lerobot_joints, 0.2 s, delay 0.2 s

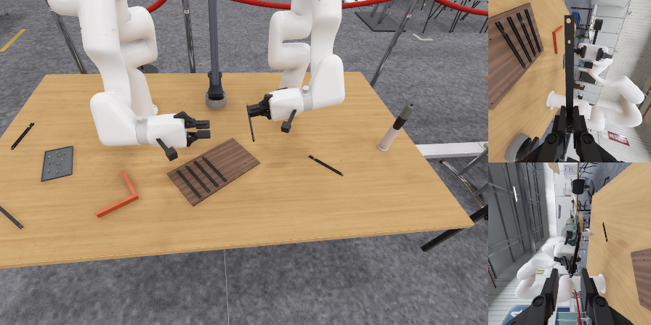R joints 36 10 -32 139 97 92 -58, 443 -54 997, 0 100 0, 0 0 -100, 32. L joints -6 -16 2 156 78 82 -40, 356 121 994, -1 -97 -25, 16 -25 96, 9. Camera 1005 -18 1514, -63 11 -77, 11 99 6
{"right_j1.pos": 36.0, "right_j2.pos": 10.2, "right_j3.pos": -32.0, "right_j4.pos": 139.2, "right_j5.pos": 96.6, "right_j6.pos": 92.4, "right_j7.pos": -57.5, "right_grip.pos": 36, "left_j1.pos": -5.9, "left_j2.pos": -15.8, "left_j3.pos": 1.9, "left_j4.pos": 155.8, "left_j5.pos": 77.5, "left_j6.pos": 82.3, "left_j7.pos": -40.5, "left_grip.pos": 10}

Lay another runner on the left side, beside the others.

{"right_j1.pos": 40.5, "right_j2.pos": 10.9, "right_j3.pos": -34.4, "right_j4.pos": 139.1, "right_j5.pos": 98.8, "right_j6.pos": 91.8, "right_j7.pos": -57.5, "right_grip.pos": 36, "left_j1.pos": 1.3, "left_j2.pos": -0.7, "left_j3.pos": 7.4, "left_j4.pos": 149.1, "left_j5.pos": 96.1, "left_j6.pos": 83.1, "left_j7.pos": -56.7, "left_grip.pos": 0}
